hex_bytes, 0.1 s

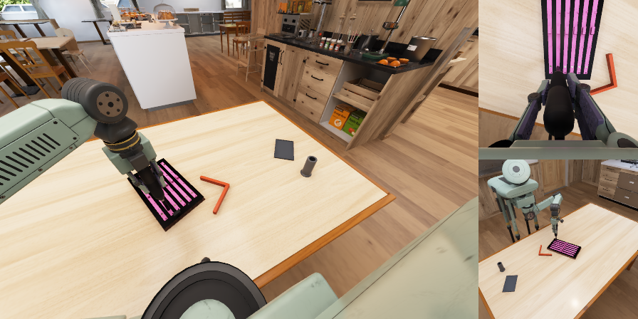R -250 372 274, 0 100 1, 68 -1 74, 31. Base. Head -26 45. Camera 551, 0 71 71, 100 0 0

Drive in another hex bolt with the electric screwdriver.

8047F9806800800800FED800800800800800
